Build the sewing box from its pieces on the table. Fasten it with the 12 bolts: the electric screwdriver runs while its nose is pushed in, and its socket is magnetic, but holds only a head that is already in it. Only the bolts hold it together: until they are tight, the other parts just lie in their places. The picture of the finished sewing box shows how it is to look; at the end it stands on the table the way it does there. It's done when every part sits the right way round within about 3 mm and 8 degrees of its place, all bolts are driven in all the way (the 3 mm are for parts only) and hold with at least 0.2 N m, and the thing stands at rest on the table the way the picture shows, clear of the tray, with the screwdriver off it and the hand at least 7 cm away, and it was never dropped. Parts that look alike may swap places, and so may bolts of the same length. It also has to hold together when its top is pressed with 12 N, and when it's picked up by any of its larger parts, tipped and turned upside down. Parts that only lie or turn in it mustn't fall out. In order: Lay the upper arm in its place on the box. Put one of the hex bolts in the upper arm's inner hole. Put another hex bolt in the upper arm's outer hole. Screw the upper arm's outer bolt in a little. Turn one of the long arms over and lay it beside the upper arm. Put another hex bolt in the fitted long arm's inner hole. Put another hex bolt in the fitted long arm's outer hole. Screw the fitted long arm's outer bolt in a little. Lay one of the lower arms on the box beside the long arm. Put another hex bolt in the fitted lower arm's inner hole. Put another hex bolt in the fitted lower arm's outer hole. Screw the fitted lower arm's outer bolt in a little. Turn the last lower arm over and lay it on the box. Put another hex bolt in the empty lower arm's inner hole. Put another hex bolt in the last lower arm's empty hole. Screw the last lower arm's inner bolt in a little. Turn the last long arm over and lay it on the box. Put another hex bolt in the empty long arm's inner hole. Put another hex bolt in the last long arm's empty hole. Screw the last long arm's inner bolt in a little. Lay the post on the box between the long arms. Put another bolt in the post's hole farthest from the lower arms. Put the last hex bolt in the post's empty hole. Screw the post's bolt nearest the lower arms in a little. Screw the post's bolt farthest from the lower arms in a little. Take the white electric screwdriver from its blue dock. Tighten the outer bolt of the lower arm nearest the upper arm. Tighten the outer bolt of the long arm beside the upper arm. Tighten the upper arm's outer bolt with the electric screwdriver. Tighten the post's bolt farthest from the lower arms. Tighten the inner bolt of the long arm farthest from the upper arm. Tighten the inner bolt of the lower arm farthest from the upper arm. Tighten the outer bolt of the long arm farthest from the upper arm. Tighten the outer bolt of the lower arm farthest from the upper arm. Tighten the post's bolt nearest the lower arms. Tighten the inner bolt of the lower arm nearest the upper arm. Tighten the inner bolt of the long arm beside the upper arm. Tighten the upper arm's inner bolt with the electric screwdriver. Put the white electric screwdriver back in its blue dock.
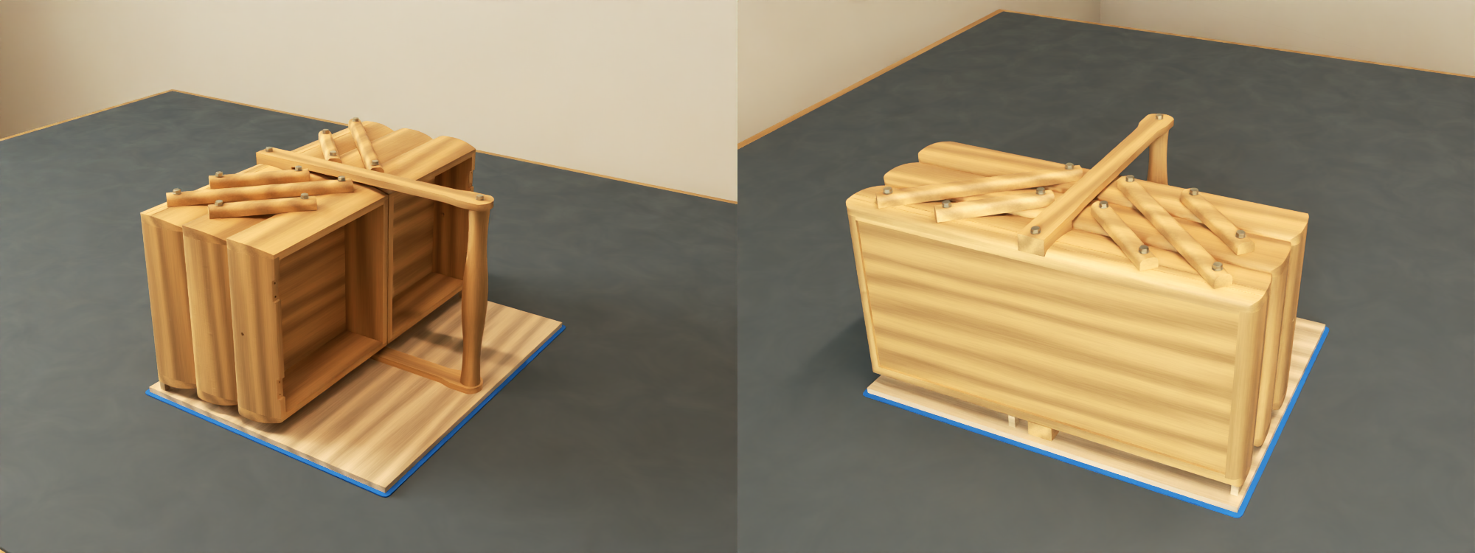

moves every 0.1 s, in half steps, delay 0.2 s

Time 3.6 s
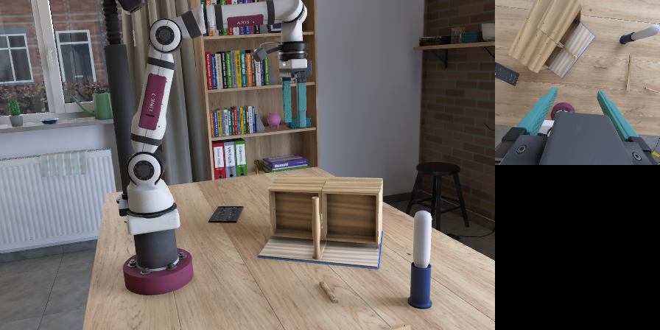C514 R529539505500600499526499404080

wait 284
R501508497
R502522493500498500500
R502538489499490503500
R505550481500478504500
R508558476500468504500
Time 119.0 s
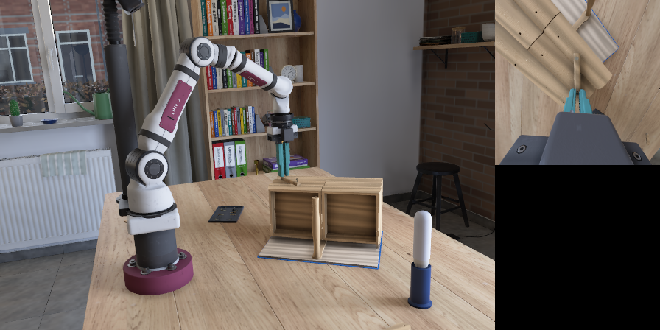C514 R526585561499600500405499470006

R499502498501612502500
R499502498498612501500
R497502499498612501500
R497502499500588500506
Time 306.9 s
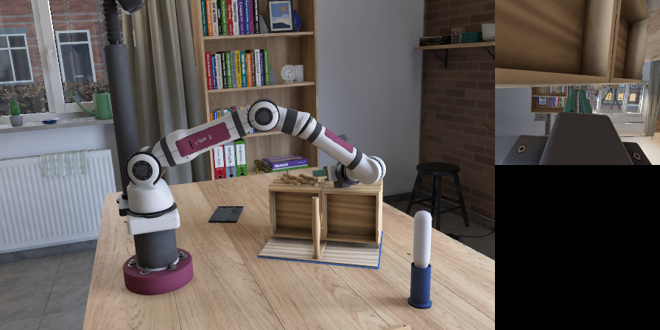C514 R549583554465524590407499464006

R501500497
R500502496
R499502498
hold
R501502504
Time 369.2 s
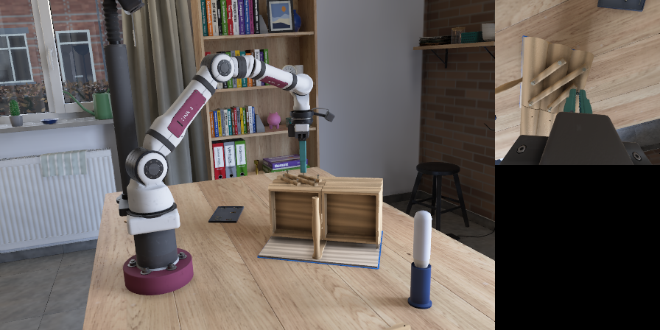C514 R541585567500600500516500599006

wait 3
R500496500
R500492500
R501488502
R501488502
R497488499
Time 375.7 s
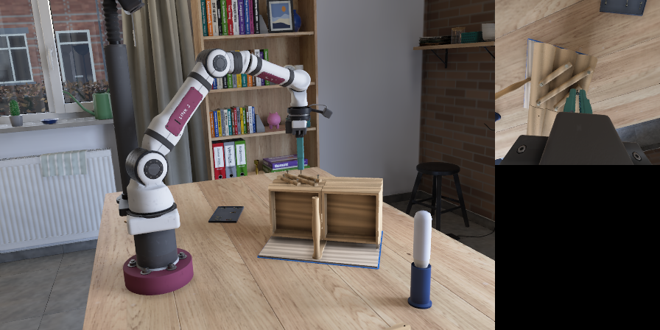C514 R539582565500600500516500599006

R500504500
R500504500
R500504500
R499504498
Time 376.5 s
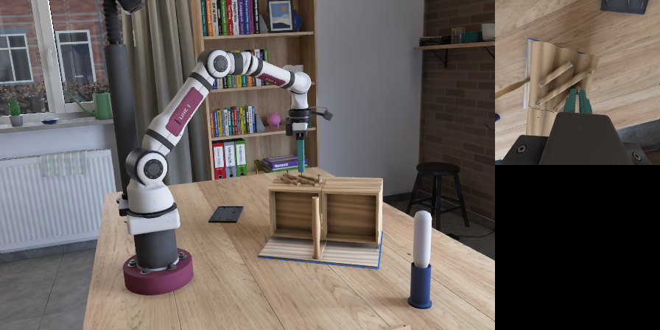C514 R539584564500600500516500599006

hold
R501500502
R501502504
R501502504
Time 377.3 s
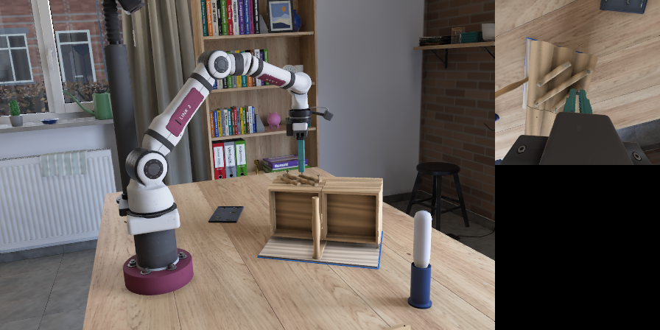C514 R539584565500600500516500599006

R501502504
R501502504
R503502503
R503502503
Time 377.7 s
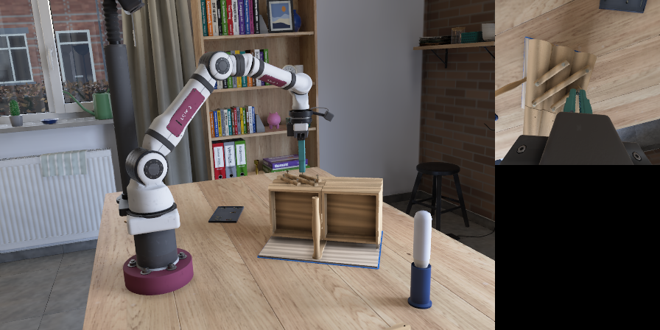C514 R540584566500600500516500599006

R501502504
R501500504
R503500501
R503502501
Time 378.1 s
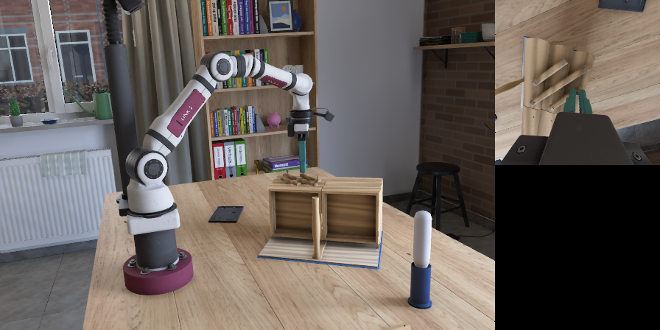C514 R540585567500600500516500599006

R503504501
R500504500
R499502498
R499502498
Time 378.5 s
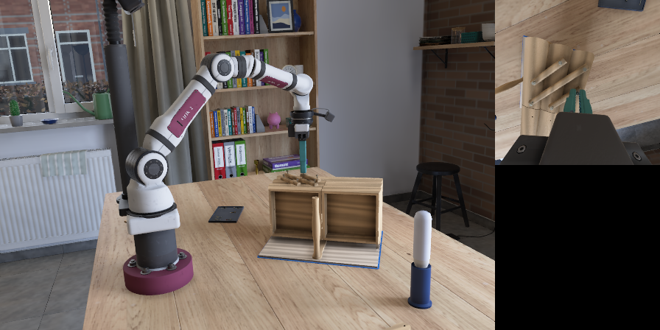C514 R541585567500600500516500599006

R498502501
R499502503
R501502502
hold
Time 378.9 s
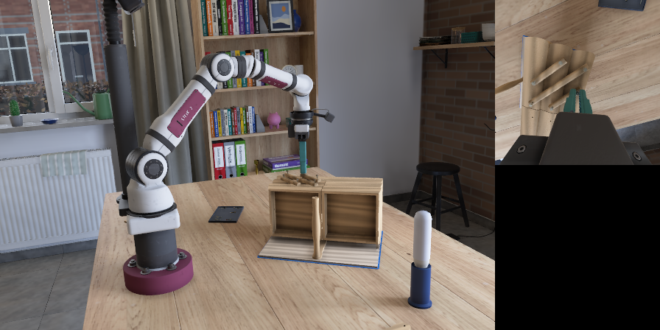C514 R540585567500600500516500599006

R499502498
hold
R500500500
R501500502
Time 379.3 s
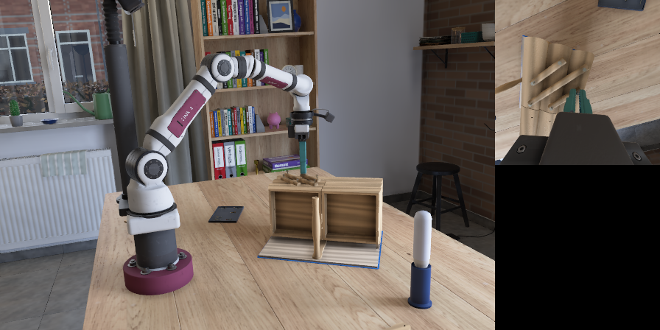C514 R540586567500600500516500599006

R501502502
hold
hold
hold
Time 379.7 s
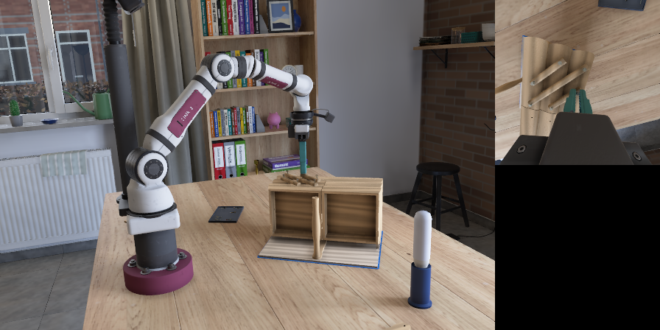C514 R541586567500600500516500599006

hold
hold
hold
hold
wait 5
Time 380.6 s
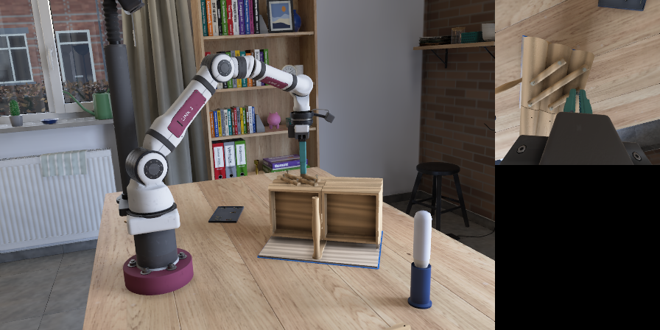C514 R541586567500600500516500599006

hold
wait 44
R500502500500500500505
R500500500
R501500502
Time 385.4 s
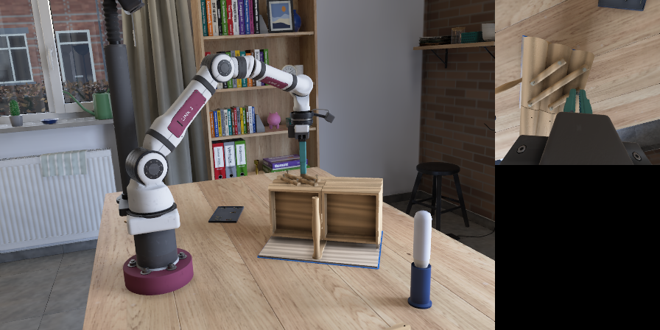C514 R541586567500600500516500599006

R501498502
hold
hold
R500500500500502500495
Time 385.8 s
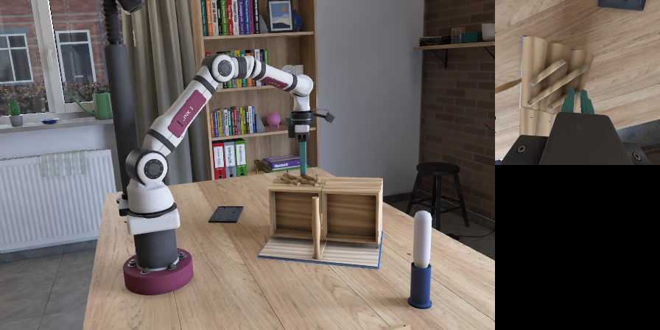C514 R541586567500600500516500599011

hold
R500500500500500500500
hold
hold
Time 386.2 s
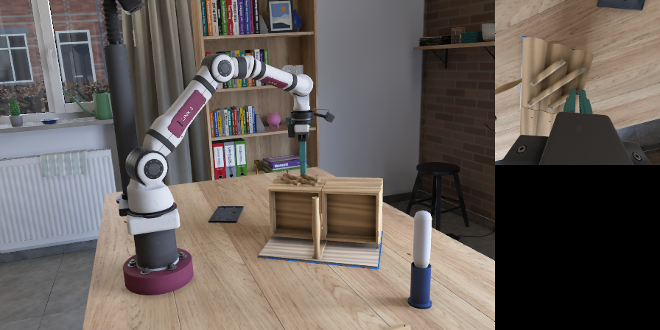C514 R541586567500600500517500599006

hold
R498502501
hold
R500504500
R499504498500526500500
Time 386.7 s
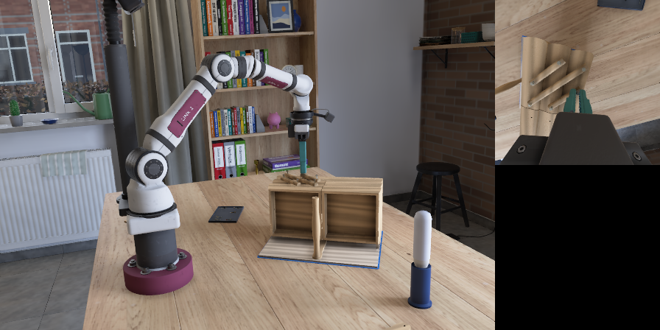C514 R541586567500600500517500599006

R499504498500570500500
R499504498501602502500
R500502500501610502500
R500502500500612500500
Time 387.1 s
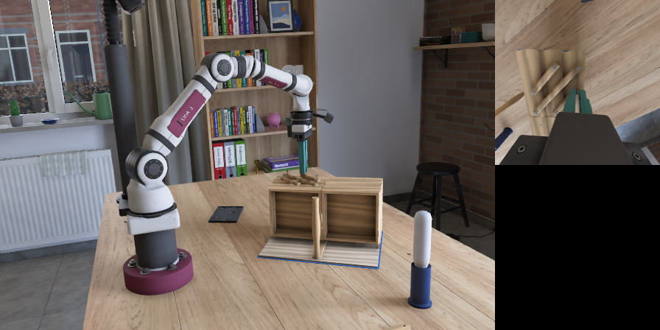C514 R540586567501600500547499588006

R500502500500612500500
R500502500500612500500
R500502500501610502500
R501502502501610502500
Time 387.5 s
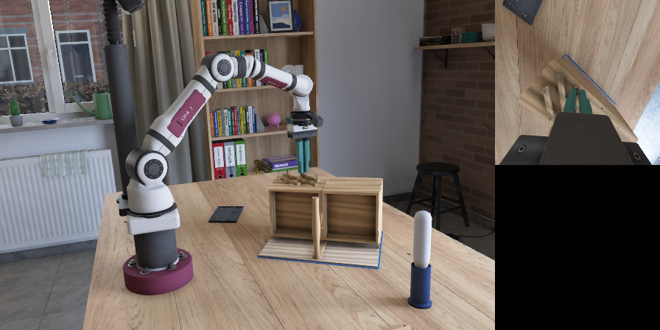C514 R540586568501600500597499526006

R501502502501610502500
R501502502500610500500
R501502502500610500500
R501502502500610500500
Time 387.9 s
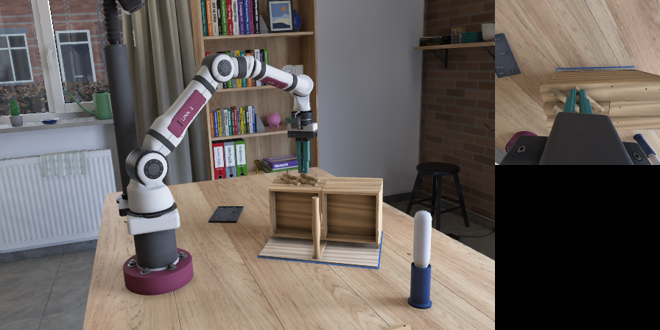C514 R541586568500600499586499448006

R501502502500610500500
R501502502502610499500
R500502500502610499500
R498502501501610502500
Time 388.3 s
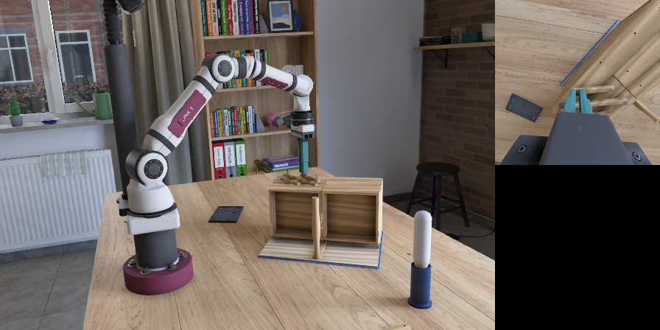C514 R541586568500600499532499405006

R498502501501610502500
R498502501500610500500
R498502501500610500500
R498502501502610499500
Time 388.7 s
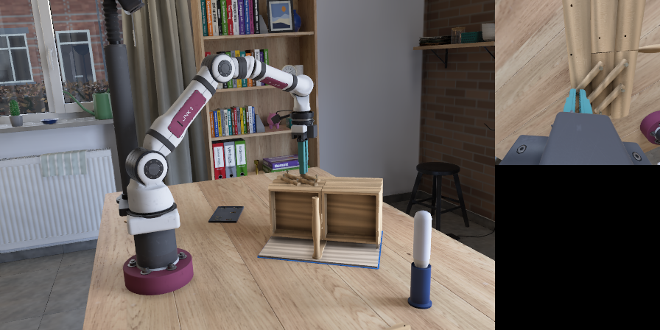C514 R541586568499600499445499417006

R498502501503610501500
R500502500501610502500
R500502500500610500500
R500502500500610500500
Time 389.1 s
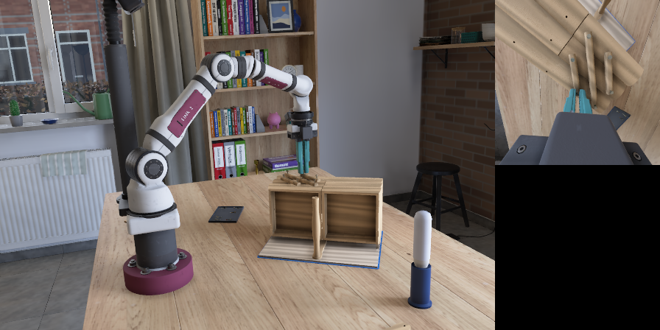C514 R541586567499600500402499483006

R500500500500610500500
R500500500500610500500
R500502500500610500506
R500502500500582500500
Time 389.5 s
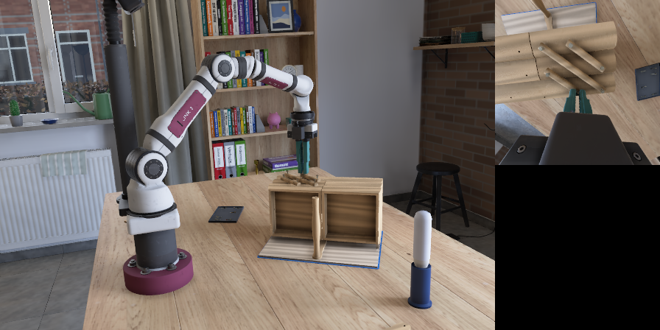C514 R541586567499600500419499559006

R500502500500538500500
hold
hold
R500496500500500500500
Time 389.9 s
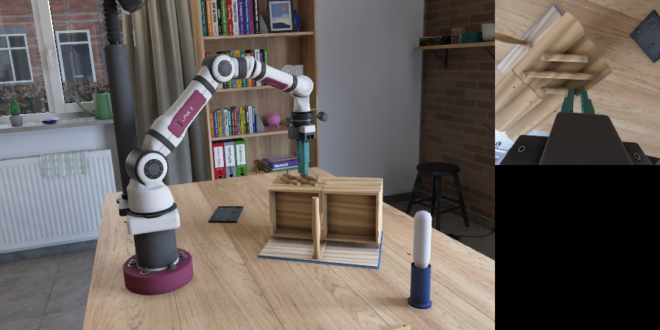C514 R541586567499600500455499589012

R500494500
R500494500500474500500
R500498500500432500500
R500500500500402500500
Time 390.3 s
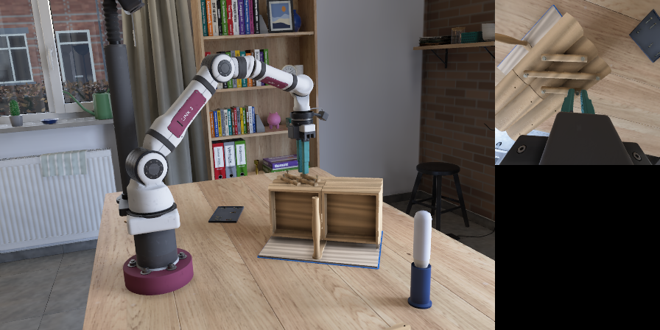C514 R541586567499600500455499589012

R500500500500394500500
R500500500500392500500
R502500499500392500500
R502500499500392500500
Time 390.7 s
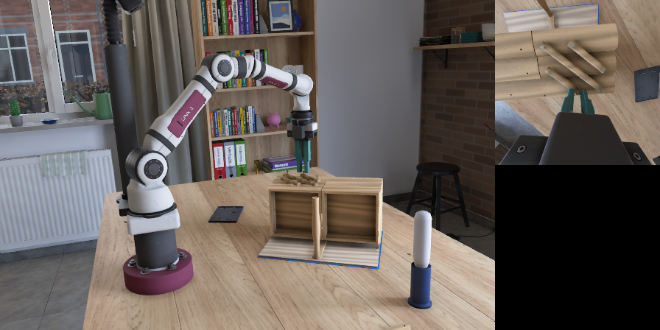C514 R541585567499600500412499547012

R500500500500394500500
R498500501500394500500
R500500500500392500500
R500500500500392500500
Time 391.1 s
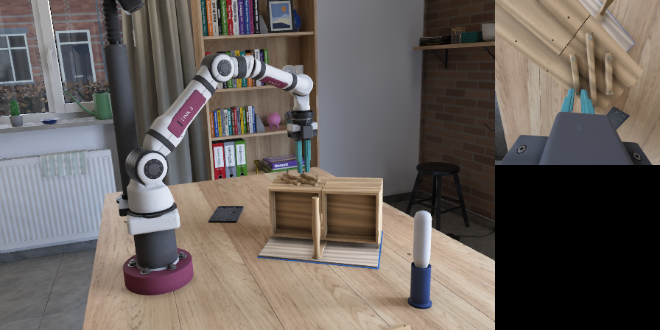C514 R541585567499600500404499471012

R500500500500394500500
R500498500500394500500
R500500500500392500500
R498500501500392500500
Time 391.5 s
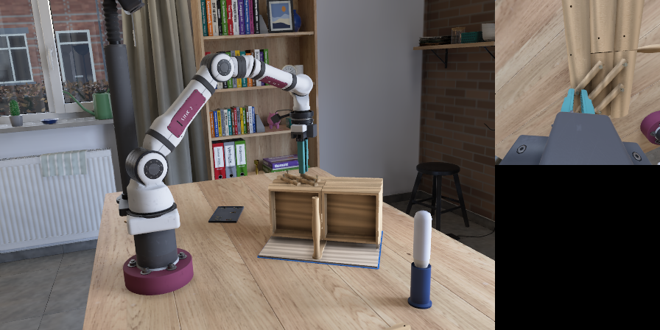C514 R541585568500600499453499412012

R498500501498394501500
R500500500498420501500
R500500500500462500500
hold
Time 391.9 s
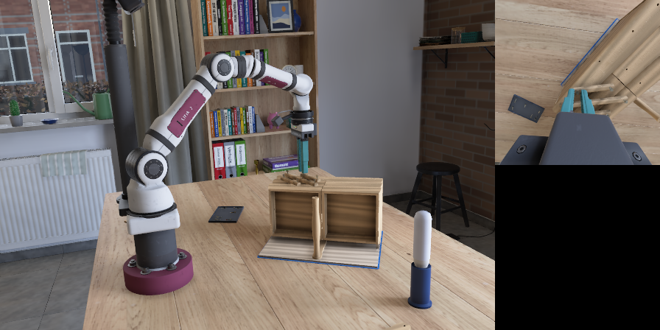C514 R541585568500600499536499407012

R500500500500500500494
hold
hold
hold
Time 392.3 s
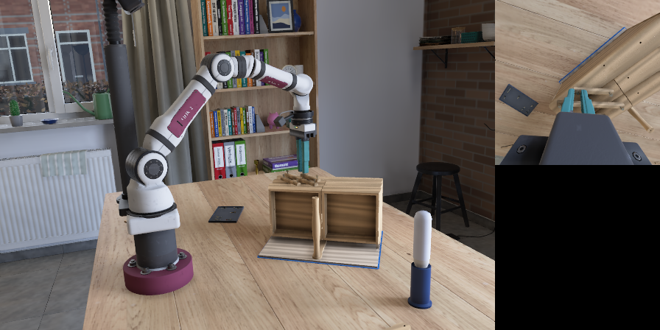C514 R541585568500600499545499411011

hold
hold
R500504500
R500506500500526500500
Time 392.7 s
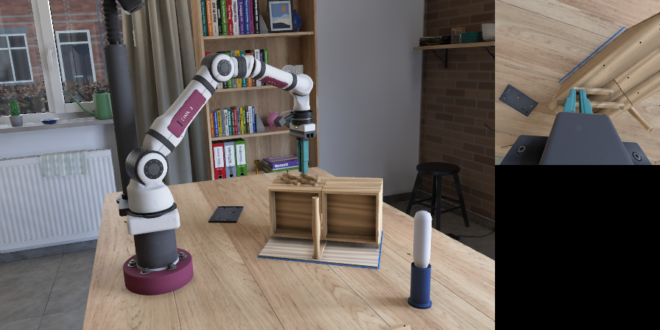C514 R541585568500600499545499410006

R500506500500566500500
R500506500500592500500
R500504500500602500500
R500504500500604500500
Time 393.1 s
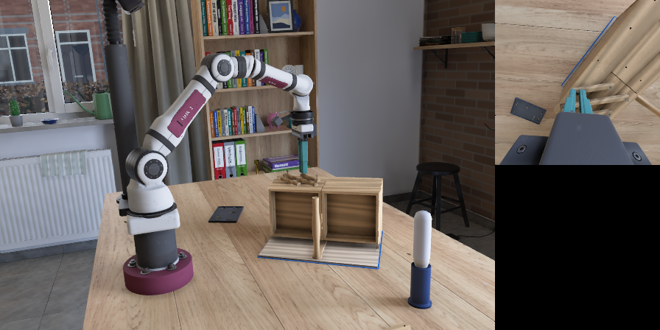C514 R541585568500600499516499401006

R501504502501604502500
R501504502501604502500
R501504502500604500500
R501502502500578500500
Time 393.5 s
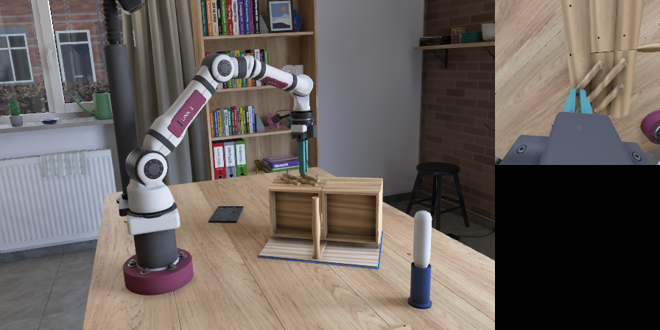C514 R541586568499600499452499412006

R501502502502536499500
hold
hold
hold
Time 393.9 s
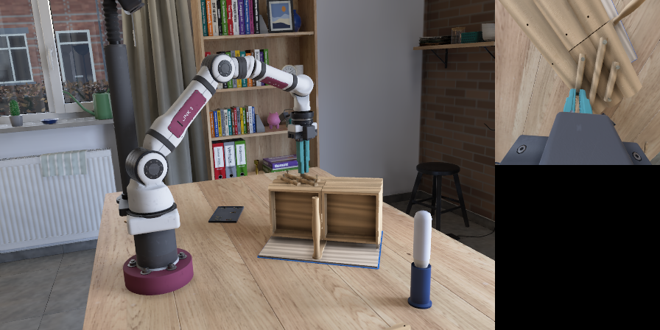C514 R541586568499600500414499449006

hold
R501502502500502500500
hold
hold
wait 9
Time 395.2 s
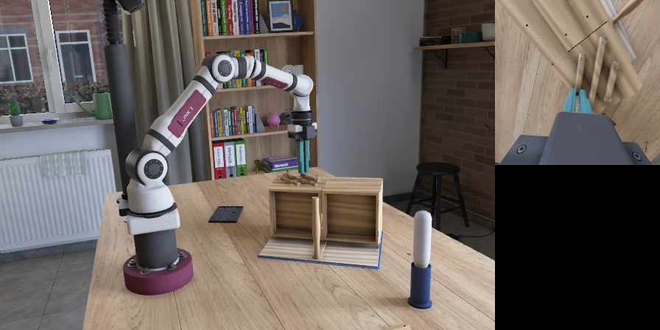C514 R541586568499600499414499449006

hold
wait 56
R501502502502500499508
hold
hold
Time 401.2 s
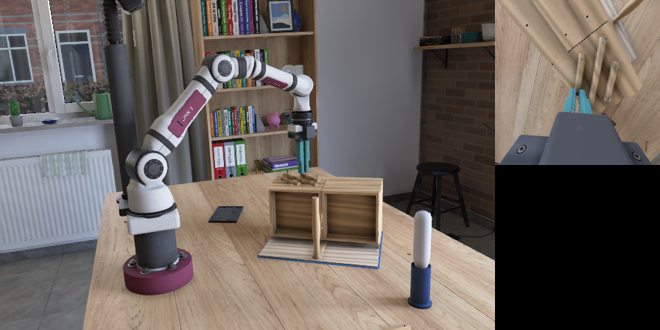C514 R541586568499600499414499449006

hold
R500496500
R499490498
R498482501
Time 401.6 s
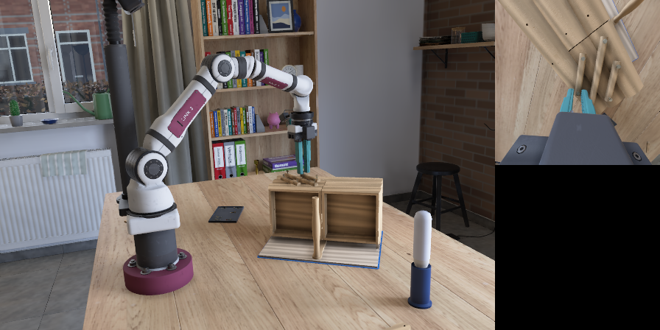C514 R541586568499600500414499449014

R495476504503500503500
R487474511510498505500
R471476524519496510500
R456482536526492516500
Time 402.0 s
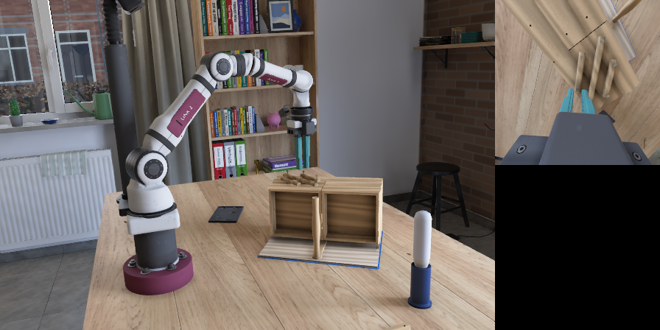C514 R541583568499600501414499449014

R447486545529488519500
R437490546530486521540
R428492547530486521540
R420494548530486521540
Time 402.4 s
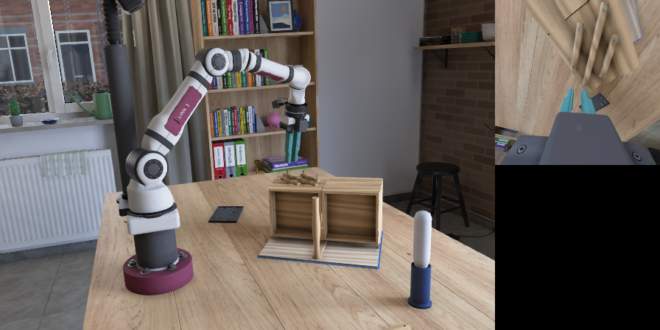C514 R531578576487597519417500444014

R415496546528486523533
R410498544527486524500
R405500543527488526500
R403504542527490526500
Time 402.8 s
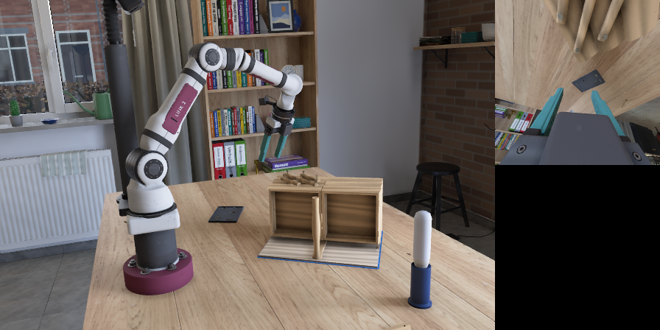C514 R514577586470588536423501436060

R401508539525490527500
R398506536523492525500
R398502531521494526500
R397502527518494525500
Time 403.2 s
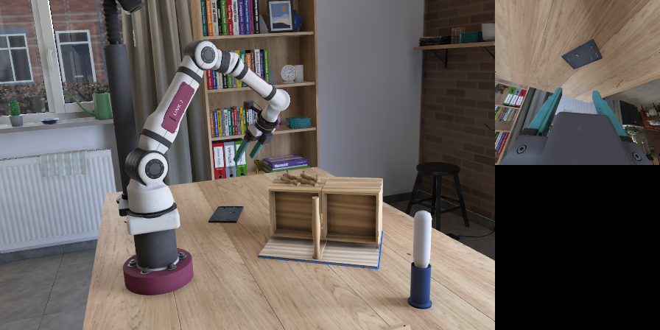C514 R494578595453574548428500430060

R397508523518496525500
R398512519516498524500
R396516515513498523500
R396516513511498522500
